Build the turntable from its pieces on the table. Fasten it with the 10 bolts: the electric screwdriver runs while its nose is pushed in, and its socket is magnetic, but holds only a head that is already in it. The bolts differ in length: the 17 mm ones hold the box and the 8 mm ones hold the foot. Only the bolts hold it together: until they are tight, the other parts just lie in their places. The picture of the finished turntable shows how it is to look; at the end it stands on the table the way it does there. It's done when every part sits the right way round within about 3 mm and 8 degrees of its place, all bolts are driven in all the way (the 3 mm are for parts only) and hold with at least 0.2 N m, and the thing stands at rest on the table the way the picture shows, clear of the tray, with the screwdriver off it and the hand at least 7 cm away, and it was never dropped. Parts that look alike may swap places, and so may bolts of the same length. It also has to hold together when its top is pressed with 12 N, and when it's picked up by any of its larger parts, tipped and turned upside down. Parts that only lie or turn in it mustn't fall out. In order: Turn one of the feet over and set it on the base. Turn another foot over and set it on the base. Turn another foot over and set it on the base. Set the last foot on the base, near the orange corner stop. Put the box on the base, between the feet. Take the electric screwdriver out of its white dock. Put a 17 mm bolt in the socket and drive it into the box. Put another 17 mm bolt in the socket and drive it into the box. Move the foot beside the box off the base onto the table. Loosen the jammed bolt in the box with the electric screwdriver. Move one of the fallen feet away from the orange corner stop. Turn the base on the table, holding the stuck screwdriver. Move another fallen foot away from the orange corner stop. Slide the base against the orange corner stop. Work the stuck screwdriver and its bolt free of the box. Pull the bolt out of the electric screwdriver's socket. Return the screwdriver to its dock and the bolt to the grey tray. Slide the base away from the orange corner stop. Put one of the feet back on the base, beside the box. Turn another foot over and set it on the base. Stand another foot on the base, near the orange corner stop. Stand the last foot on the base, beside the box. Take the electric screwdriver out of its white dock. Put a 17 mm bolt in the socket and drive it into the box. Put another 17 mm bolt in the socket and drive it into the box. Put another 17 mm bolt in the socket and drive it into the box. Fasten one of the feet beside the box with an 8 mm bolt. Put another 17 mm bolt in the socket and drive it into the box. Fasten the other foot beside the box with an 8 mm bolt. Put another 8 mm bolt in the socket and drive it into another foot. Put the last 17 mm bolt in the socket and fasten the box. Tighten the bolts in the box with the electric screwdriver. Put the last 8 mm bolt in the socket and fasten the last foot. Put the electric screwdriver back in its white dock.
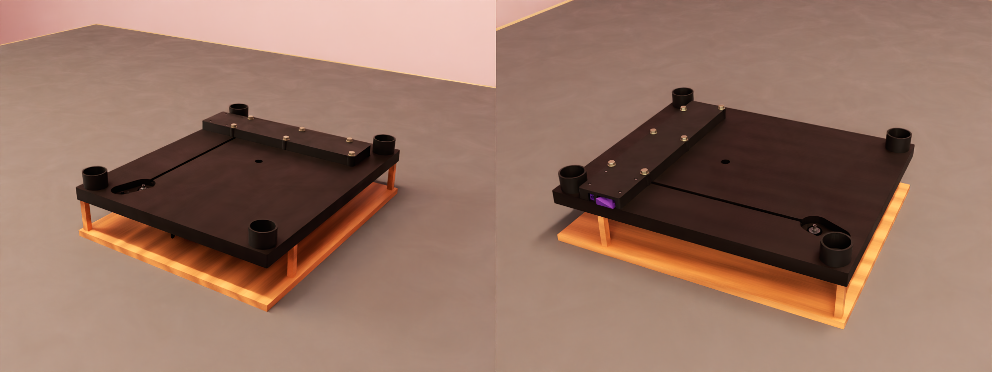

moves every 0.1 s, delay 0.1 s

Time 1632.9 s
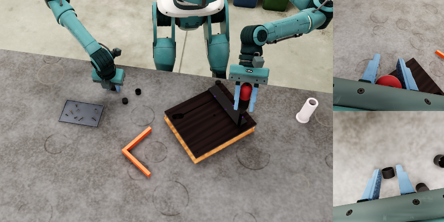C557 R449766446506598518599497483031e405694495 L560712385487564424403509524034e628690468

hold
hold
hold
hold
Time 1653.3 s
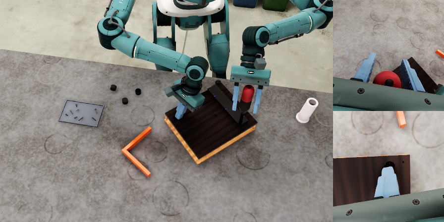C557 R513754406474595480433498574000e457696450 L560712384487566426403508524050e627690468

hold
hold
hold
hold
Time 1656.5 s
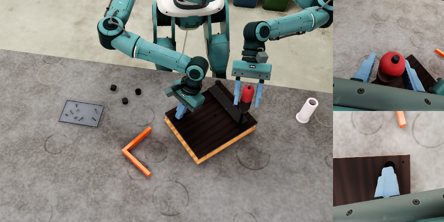C557 R513754406474595480433498574000e457696450 L562712389487564424403506522050e631691470

hold
hold
hold
hold
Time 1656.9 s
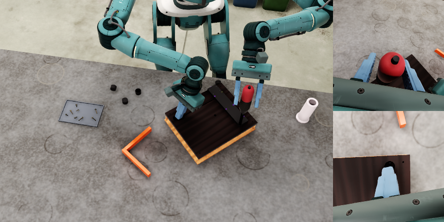C557 R513754406474595480433498574000e457696450 L562713389487564424403506522050e631691470

hold
hold
hold
L500502499
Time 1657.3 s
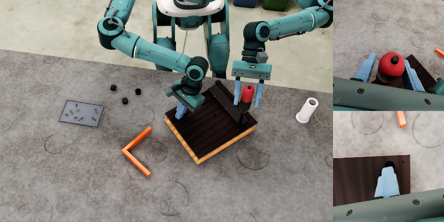C557 R513754406474595480433498574000e457696450 L562712389487564424403506522050e631691470

L500504495
L500507492501500500500
L500508491502499499500
L500507493
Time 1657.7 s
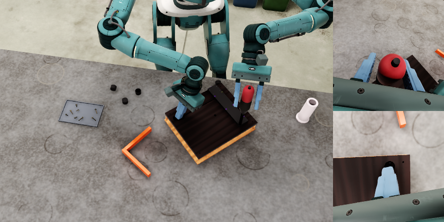C557 R513754406474595480433498574000e457696450 L562714387487564425403506522050e630692469

hold
L500501499
L500500499500500500460
hold
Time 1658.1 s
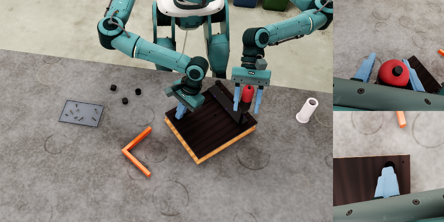C557 R513754406474595480433498574000e457696450 L562715386488565425403507521050e629692469

L500501499
hold
hold
hold
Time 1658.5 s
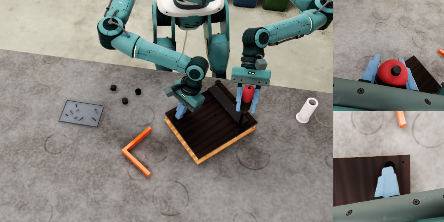C557 R513754406474595480433498574000e457696450 L562715386488565425403507521034e629692469

hold
hold
hold
hold
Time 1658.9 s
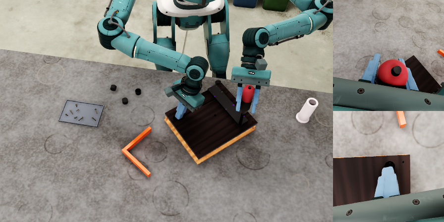C557 R513754406474595480433498574000e457696450 L562715386488565425402506521034e629692469

hold
hold
hold
L500500499
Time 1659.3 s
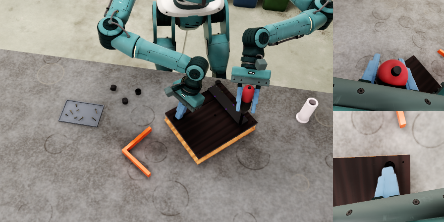C557 R514754406474595480433498574000e457696450 L562715386488565425403507521034e629692469

hold
hold
hold
L501500500500501500500
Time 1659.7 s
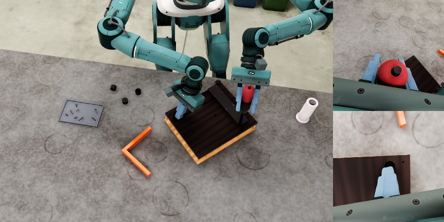C557 R514754406474595480433498574000e457696450 L562715386488565425402507521034e629692469

hold
hold
L500501499
L500500499
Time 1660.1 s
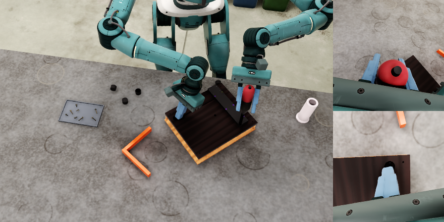C557 R514754406474595480433498574000e457696450 L562715386487565425403506522034e629692469

hold
hold
hold
hold
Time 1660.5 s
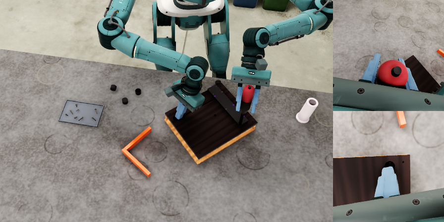C557 R514754406474595480433498574000e457696450 L562715386487566426403506522034e629692469

hold
hold
hold
hold
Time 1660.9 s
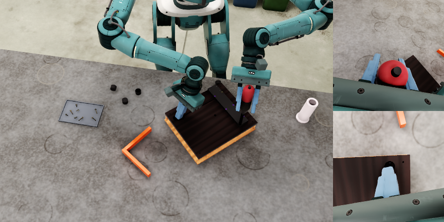C557 R514754406474595480433498574000e457696450 L562715386487566426403506522034e629692469

hold
R499506500501498499500 L500501500
R497506498501497499500 L498501502
R494505496501496500500 L496501503
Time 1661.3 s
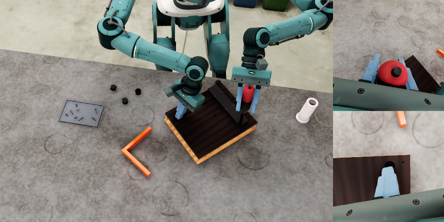C557 R514754406476595480431498573000e457696450 L562715386487565425403506522034e629692469

R492505494500496500500 L495502503
R490505492499496500500 L494502504501500500500
R489506491499496501500 L493502505
R488507490499496501500 L492502504502500501500
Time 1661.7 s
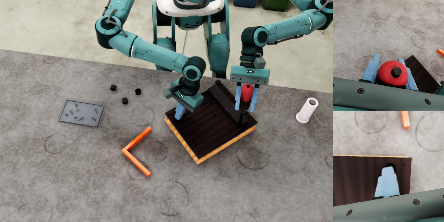C557 R513753405478595479427498568000e455695450 L561715387488565425403507521034e629692469

R491504491499497501500 L492501503
R490504489499498501500 L490501501
R492505489500498501500 L491501499
R493505489500498501500 L492501498
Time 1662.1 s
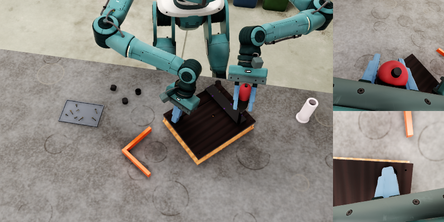C557 R510754402479595478423498564000e453696451 L559715387489566425403508521034e627692468

R493504489499498501500 L493501497
R493505488499498500500 L492501497
R493505489499498500500 L492502497
R493504489499498501500 L492502497
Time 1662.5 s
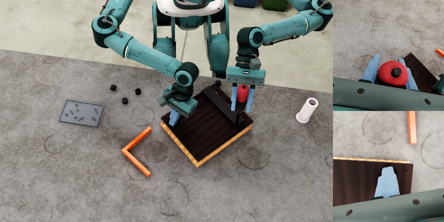C557 R508754399480595477421498561000e452695451 L558715386489566426403507521034e625692467

R493504488499498501500 L492502497
R493505488499498500500 L492502496
R493505487499498500500 L491503496500501502500
R494505490 L492502497
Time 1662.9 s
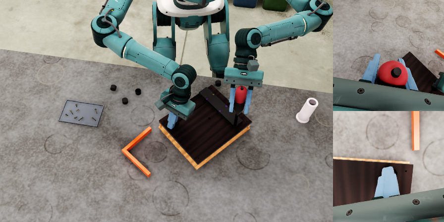C557 R506754396481595476418498557000e452695451 L556715385489566426403507521034e623692466

hold
hold
hold
L496502499500500502500
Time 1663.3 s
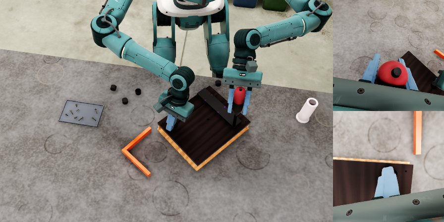C557 R505754395481595476417498556000e452695451 L555715384488566426403507522034e623692466

L496503499
L496502499
hold
L496503499
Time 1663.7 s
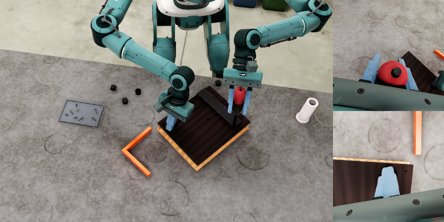C557 R505754395481595476417498556000e452695451 L555715384488566426403507522034e623692465

L496502499
L496503499
L496502500
L496503499
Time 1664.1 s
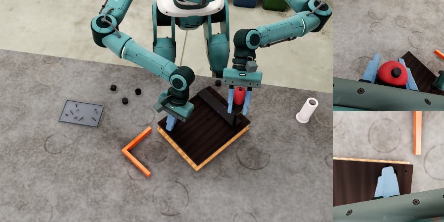C557 R505754395481595476417498556000e452695451 L555715384489566426403507522034e623692465

L496502499
hold
hold
hold
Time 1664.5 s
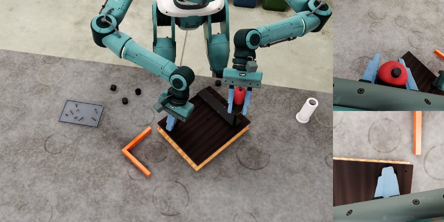C557 R505754395481595476417498556000e452695451 L555715384489566426403507522034e623692465

hold
hold
hold
hold
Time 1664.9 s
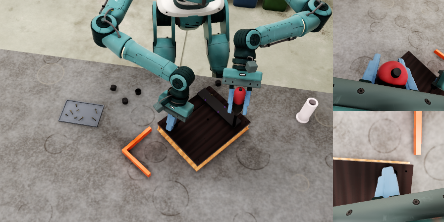C557 R505754395481595476418498557000e452695451 L555715384489567426403507522034e623692465

L497503499
L496503499
R497506496 L495502499
R494506493500500501500 L492502497
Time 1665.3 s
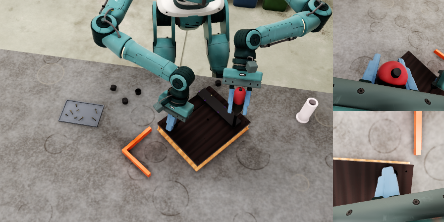C557 R505754394481595476418498557000e452695451 L555715384488567426403507522034e623692465

R491505490500499501500 L490502495
R489506488 L488502494
R490506489499499500500 L488502495
R490506489 L489502495
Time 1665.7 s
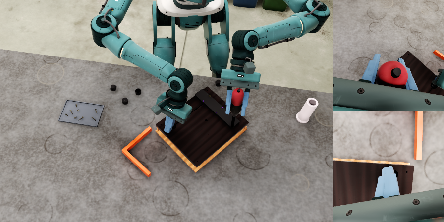C557 R503754392481595475417498555000e451695451 L553715383489567427403507522034e620691464

R491506490500499501500 L489502494
R489506489 L488502493
R489506490500499500500 L488502494
R490506490 L488503494
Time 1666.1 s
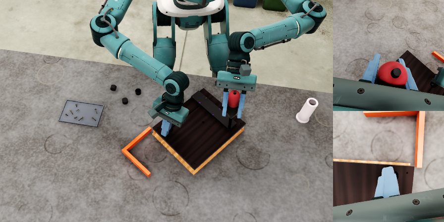C557 R500754388482595475415498553000e451695452 L550715381489567426403507521034e616691463

R491506490499499501500 L488502494
R491506490 L489502493
R491506490500499501500 L489503494
R491506489500499500500 L488502493500500503500
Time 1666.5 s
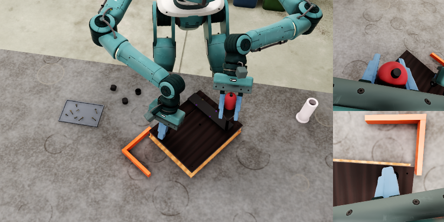C557 R498753386482595474414498552000e451695452 L548715379489567427403508522034e614691462

R492506490 L488501494
R491506491500499500500 L487502495
R492507492 L487502495
R492507492500499501500 L487503494
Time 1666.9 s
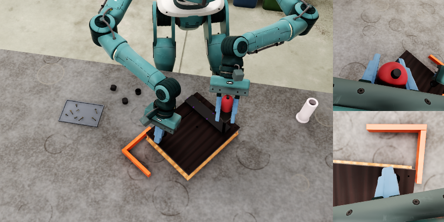C557 R495753382483595474413498550000e451695452 L545715376489567426403507521034e610691461

R492507493500499501500 L488502495
R495507495500499500500 L491503497
hold
L492503500
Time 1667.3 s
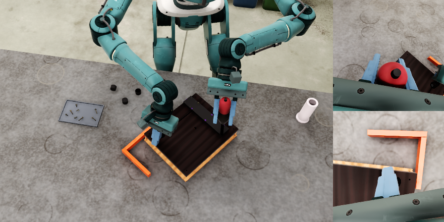C557 R493753380483595474413498549000e451695452 L544715375489567426403508521034e608691460

hold
hold
hold
hold
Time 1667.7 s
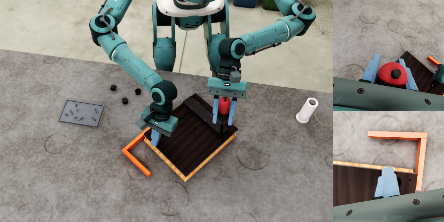C557 R493753380483595473413498549000e451695452 L543715375489567426403508522034e608691460

hold
hold
hold
hold
